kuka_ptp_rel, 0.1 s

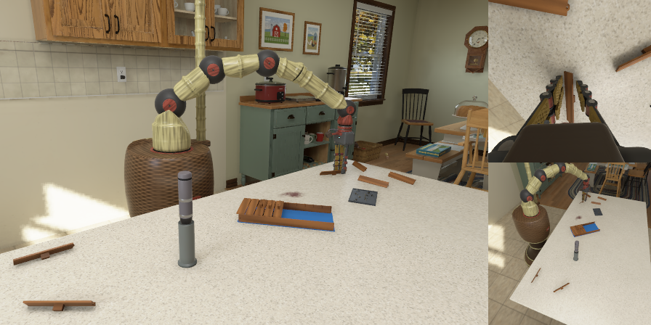R joints -56 51 21 51 0 57 -10, 459 648 28, 0 0 -100, 92 -40 0, 28. Torso joints 154. Base. Camera 1303 -709 474, -72 64 -27, 66 75 2

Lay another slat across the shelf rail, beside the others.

GRIP(0.0)
